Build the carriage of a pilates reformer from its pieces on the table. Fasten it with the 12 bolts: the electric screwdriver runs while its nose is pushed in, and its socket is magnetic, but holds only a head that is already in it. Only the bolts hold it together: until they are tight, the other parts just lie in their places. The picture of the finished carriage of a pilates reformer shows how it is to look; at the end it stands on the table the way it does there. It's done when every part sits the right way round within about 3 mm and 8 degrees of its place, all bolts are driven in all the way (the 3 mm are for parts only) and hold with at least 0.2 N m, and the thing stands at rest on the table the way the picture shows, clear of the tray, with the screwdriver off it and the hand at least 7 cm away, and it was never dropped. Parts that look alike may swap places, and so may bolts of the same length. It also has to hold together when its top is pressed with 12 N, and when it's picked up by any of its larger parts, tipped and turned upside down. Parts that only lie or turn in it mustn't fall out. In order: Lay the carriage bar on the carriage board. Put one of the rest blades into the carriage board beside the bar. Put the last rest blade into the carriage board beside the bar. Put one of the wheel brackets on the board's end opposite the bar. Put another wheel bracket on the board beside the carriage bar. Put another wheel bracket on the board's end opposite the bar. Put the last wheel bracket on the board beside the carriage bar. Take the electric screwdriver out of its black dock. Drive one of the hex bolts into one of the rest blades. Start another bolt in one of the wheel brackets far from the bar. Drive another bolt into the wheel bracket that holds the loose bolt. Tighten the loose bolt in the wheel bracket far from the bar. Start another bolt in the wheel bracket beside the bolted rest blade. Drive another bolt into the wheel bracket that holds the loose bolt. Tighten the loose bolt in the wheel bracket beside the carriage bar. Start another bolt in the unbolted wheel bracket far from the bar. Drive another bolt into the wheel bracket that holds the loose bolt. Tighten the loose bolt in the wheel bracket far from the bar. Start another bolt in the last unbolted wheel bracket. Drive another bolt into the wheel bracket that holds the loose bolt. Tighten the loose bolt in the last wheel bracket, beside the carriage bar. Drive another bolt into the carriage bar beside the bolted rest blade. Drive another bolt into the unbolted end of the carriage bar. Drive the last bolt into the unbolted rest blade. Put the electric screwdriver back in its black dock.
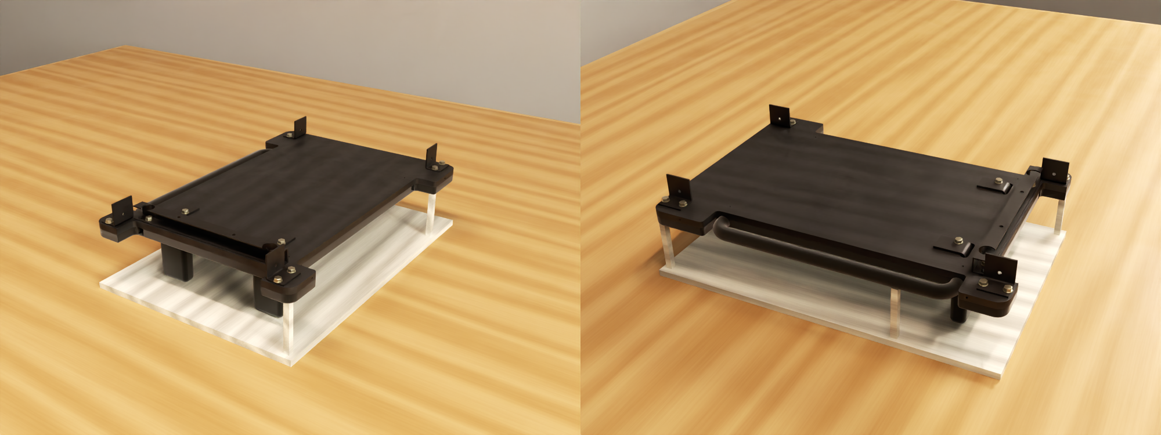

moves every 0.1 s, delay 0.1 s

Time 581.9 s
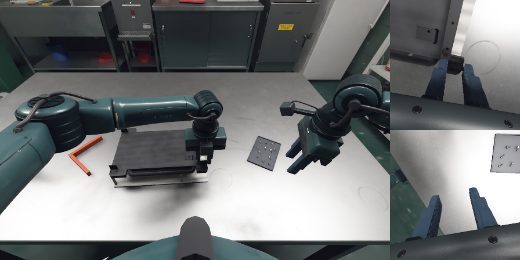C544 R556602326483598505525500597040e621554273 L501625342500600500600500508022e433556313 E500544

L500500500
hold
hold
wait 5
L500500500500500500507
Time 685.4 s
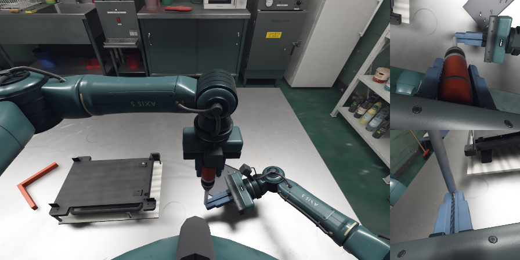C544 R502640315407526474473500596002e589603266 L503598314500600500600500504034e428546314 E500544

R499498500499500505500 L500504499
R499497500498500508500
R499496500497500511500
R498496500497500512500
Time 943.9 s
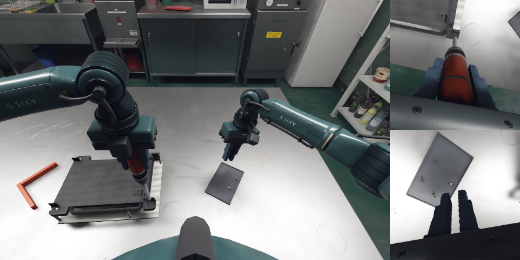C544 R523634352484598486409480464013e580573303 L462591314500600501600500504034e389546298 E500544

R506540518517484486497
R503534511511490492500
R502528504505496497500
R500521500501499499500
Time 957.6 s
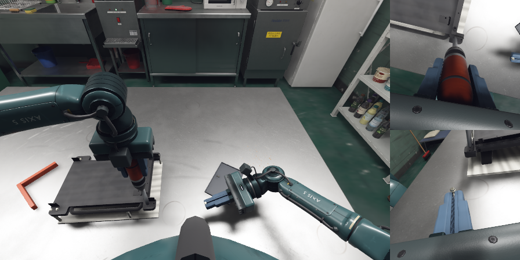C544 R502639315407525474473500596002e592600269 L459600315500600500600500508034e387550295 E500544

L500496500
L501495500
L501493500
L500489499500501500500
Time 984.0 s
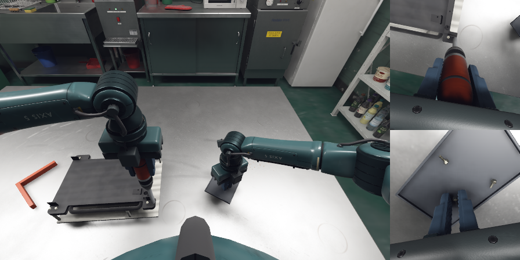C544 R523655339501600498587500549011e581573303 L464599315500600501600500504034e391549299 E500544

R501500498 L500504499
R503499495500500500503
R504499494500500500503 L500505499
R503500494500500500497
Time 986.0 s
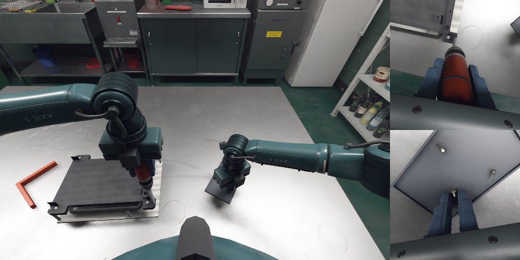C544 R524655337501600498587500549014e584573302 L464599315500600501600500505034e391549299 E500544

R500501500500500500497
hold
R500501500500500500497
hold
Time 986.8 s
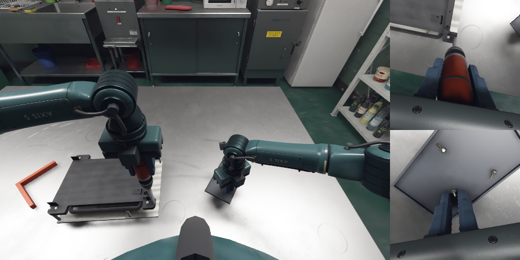C544 R524655336501600498587500549010e584573301 L464599315500600501600500504034e391549299 E500544

L500500500
R500502500500500500497
hold
hold
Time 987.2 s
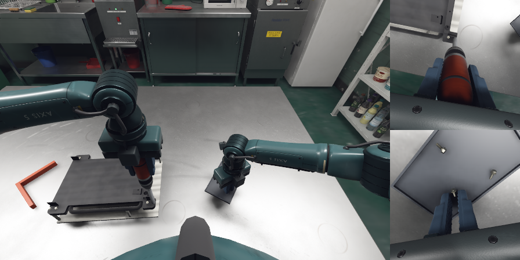C544 R524655336501600498587500549011e584573302 L464599315500600501600500504034e391549299 E500544

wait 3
R500501500500500500503
hold
R500501500500500500497
hold
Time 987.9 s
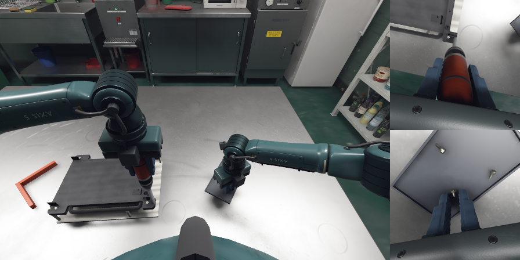C544 R524655336501600498587500549013e584573302 L464599315500600501600500504034e391549299 E500544

L501499500500499500500
L501499500500497500500
L501498500500497500500
hold
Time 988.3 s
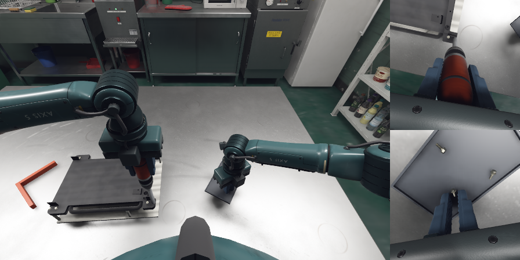C544 R524655336501600498587500549011e584573301 L464599315500600501600500507034e391549299 E500544

R500501500500500500503 L500497500
hold
R500501500500500500497 L500496500
L500496500
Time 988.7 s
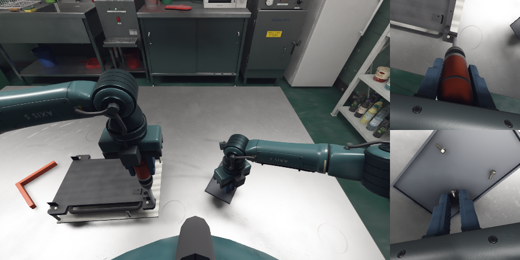C544 R524655336501600498587500549012e584573301 L464598315500600501600500508034e391548299 E500544

L500497500
L500498500
L496497500500501500500
L491495499500503500500
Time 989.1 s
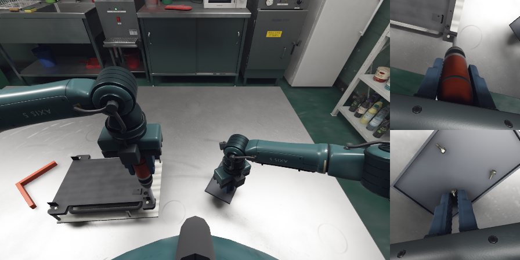C544 R524655336501600498587500549010e584573301 L464597315500600501600500507034e391548298 E500544

R500501500500500499503 L489496499500503500500
L491499499
R500502500500500500497 L495503500
L498504500
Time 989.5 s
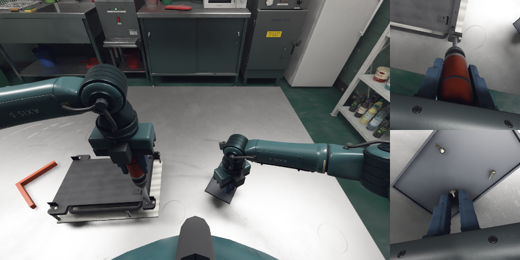C544 R524655337502600498587499549013e584573302 L460596315500600501600500504034e387548296 E500544

L499503500
hold
hold
hold
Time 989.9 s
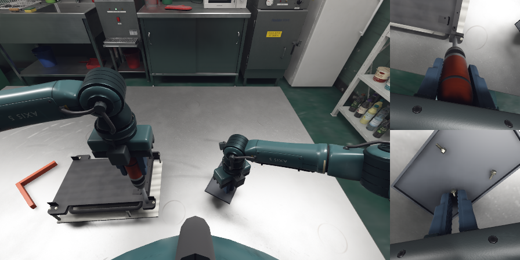C544 R524655337501600498587500549010e584573302 L459597315500600501600500504034e387548296 E500544

R501501500500500500503
hold
hold
R500501500500500500497
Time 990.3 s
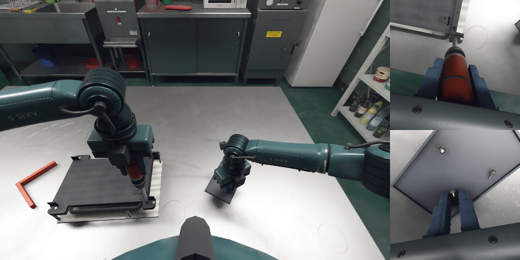C544 R524655337501600498587500549013e584573301 L459597315500600501600500504034e387548296 E500544

hold
hold
hold
hold
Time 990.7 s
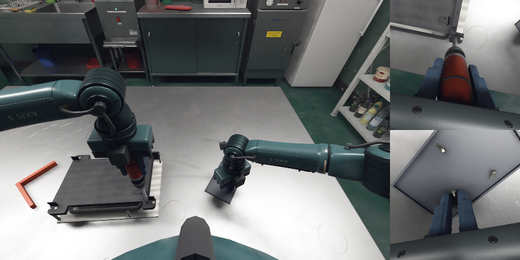C544 R524655337501600498587500549010e584573302 L459597315500600501600500504034e387548296 E500544

hold
R500501500500500499503 L500500501
hold
hold
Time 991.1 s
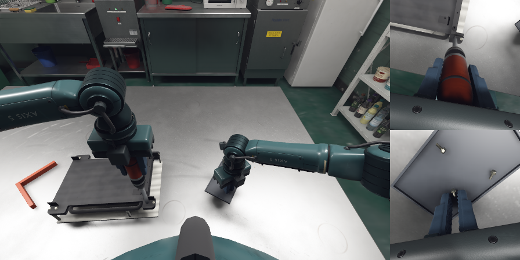C544 R524655337502600498587500549013e584573302 L459597315500600501600500504034e387548296 E500544

R499502499499500500497 L499499501
hold
R500502500500500500497 L500500501
hold
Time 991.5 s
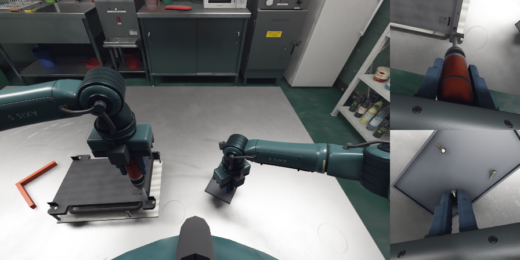C544 R524655336501600497587500549009e584573302 L459597315500600501600500504034e387548296 E500544

hold
hold
hold
L500500500
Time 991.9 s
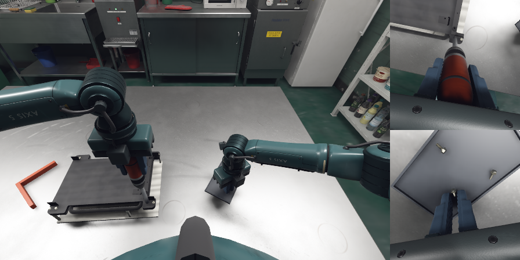C544 R524655337501600498587500549009e584573302 L459598315500600500600500504034e387548296 E500544

hold
hold
hold
hold
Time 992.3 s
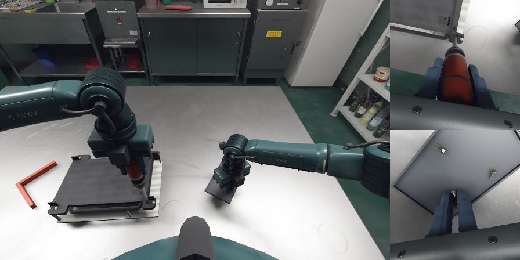C544 R524655337501600498587500549009e584573302 L459598315500600501600500504034e387548296 E500544

hold
hold
hold
L500500500
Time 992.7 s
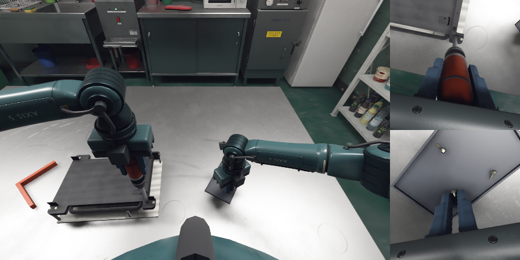C544 R524655337501600498587500549009e584573302 L459598315500600501600500504034e387548296 E500544

L500502499
L500503499
L499504499
L499505500
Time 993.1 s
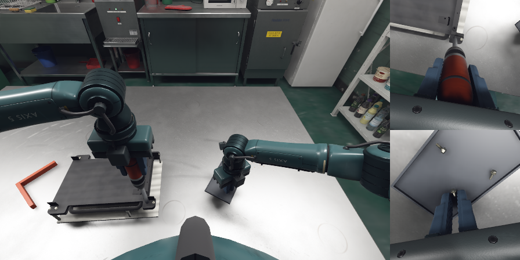C544 R524655337501600498587500549009e584573302 L459598315500600501600500504034e387548295 E500544

L500507500
hold
L500505499
L500505499
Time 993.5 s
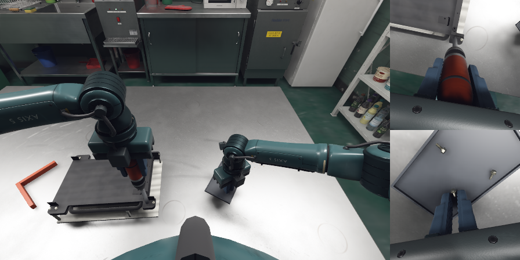C544 R524655337501600498587500549009e584573302 L459599315500600501600500504034e387549295 E500544

hold
L500504500
hold
L500505500
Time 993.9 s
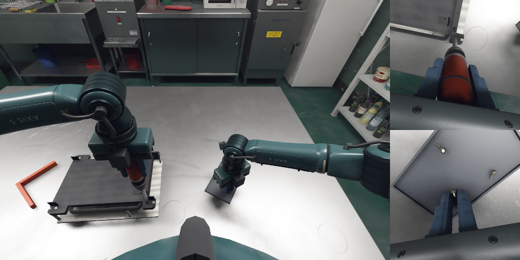C543 R524655337501600498587500549009e584573302 L459599315500600501600500504034e387549296 E500544

hold
hold
hold
hold
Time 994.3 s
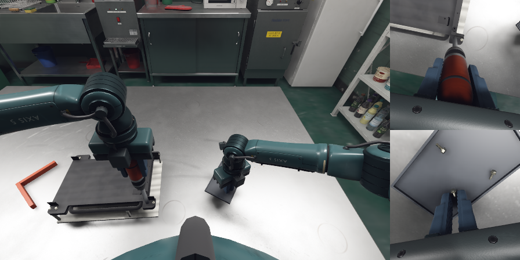C543 R524655337501600498587500549009e584573302 L459599315500600501600500504034e387549296 E500544

hold
hold
hold
hold
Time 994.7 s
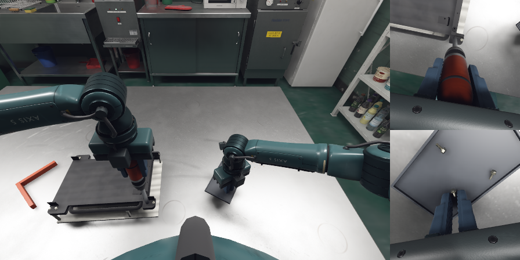C543 R524655337501600498587500549009e584573302 L459599315500600501600500504034e387549296 E500544

hold
L500504500
hold
hold
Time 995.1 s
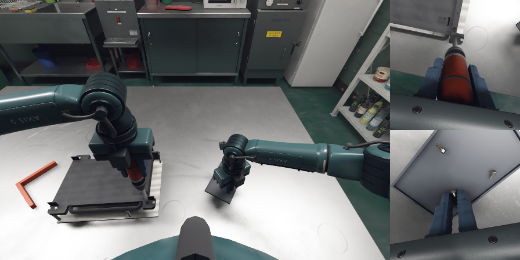C543 R524655337501600498587500549009e584573302 L459599315500600501600500504034e387549296 E500544

hold
hold
hold
hold
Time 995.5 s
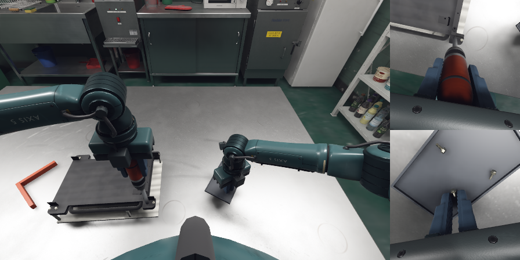C544 R524655337501600498587500549009e584573302 L459599315500600501600500505034e387549296 E500544

hold
L500501500
L500498500
L500498500
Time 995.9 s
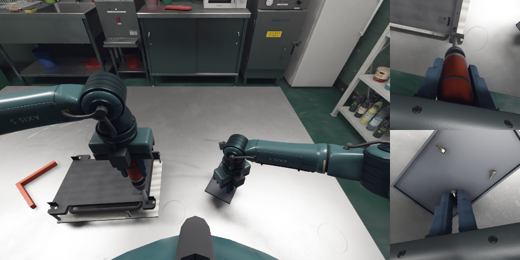C544 R524655337501600498587500549009e584573302 L459599315500600501600500504034e387549296 E500544

hold
hold
hold
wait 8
R501501500500500500497
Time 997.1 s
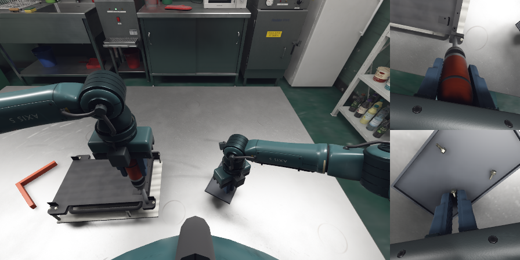C544 R524655337501600498587500549009e584573302 L459599315500600501600500504034e387549295 E500544

L500500501499498500500
L500500501499496500500
R500501500500500500497 L500499501
hold
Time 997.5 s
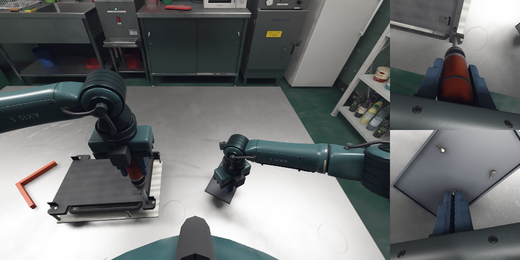C544 R524655336501600498587500549002e584573302 L459599315500600500600500508034e387549295 E500544

L500498500
R500500500 L501497500
R500492500 L500496500
R499483499499499500507 L500496500
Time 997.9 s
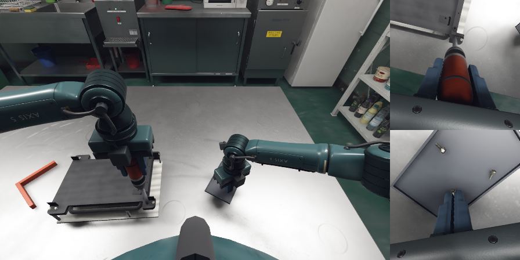C544 R524654336501600498587500549001e584572301 L459598315500600500600500508034e387549295 E500544

R497479496495493503500 L500496500
R494480492491486508500 L500496500
R491487488485477516500 L500492500
R488494485482470523500 L501485499500501500500
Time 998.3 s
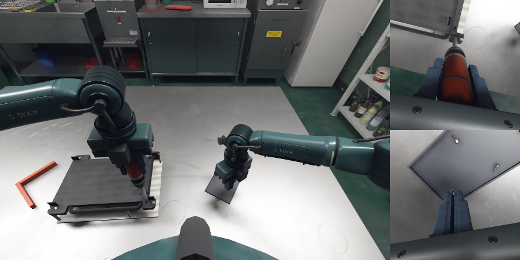C544 R522646333491598483574518565002e586570302 L459596315500600500600500508034e387548296 E500544

R485496484483468529500 L502476499500502500500e501486502
R484495483487470534500e498516492 L506472499500503500500
R484494483493474538500 L519480499e517488514
R484494483498478542500 L534490498500501500500
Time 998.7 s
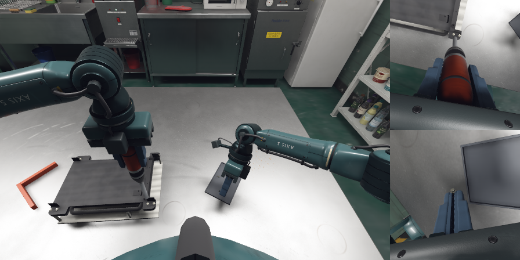C544 R516645326466583457530553579002e585574300 L461588315500600500600500505034e389544297 E500544

R483492485504483545500 L545496499
R483493485510489545500 L548501498
R483493487516496543500 L549502498
R484493488520501539500 L549502498
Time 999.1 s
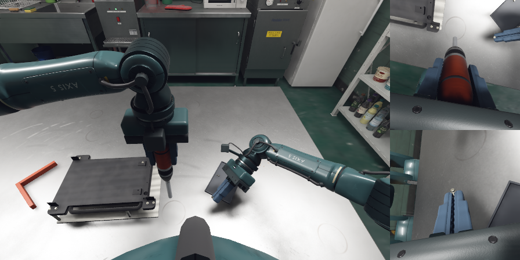C544 R507641319427548452472542586002e590588287 L483587314500600500600500504034e409542309 E500544

R486494490522505532500 L546502497
R489495493521507524500 L541501497
R492496496515507515500 L530500498
R495498497510505509500 L520500500
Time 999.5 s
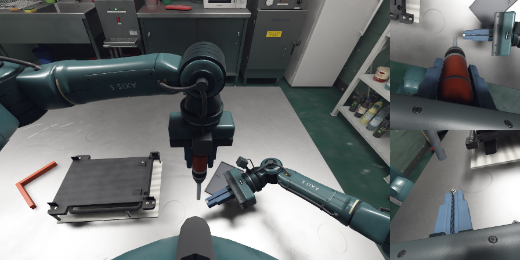C544 R502638315409528471471505596002e594596274 L500588313500600500600500505034e426542314 E500544

R497499499505503505500 L510499500
L503499500
hold
hold
hold
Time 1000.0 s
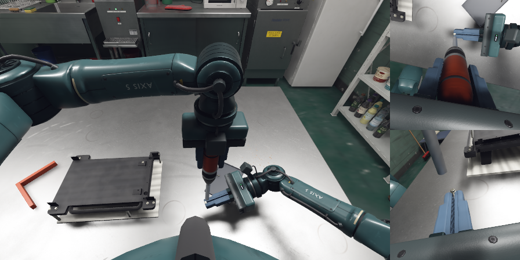C544 R502638315407525474473500596002e594597272 L503588313500600500600500504034e428542314 E500544

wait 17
L500500500
L499504500
L499509501
L499511501
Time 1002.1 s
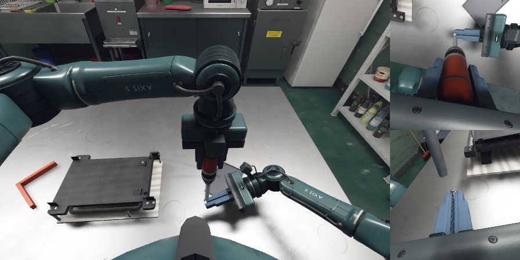C544 R502638315407525474473500596002e594597272 L503590313500600500600500504034e428543314 E500544

L499511501
L499509501
L499506501
L500504501
